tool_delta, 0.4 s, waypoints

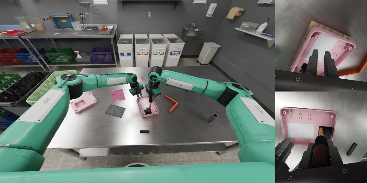R 101 521 443, 0 100 0, 53 0 -85, 30. L 24 616 532, 34 94 -7, 79 -24 57, 14. Base. Camera 701, 0 72 70, 100 0 0

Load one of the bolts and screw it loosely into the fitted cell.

R501500499501500500480 L463485530529469497500 B500500500
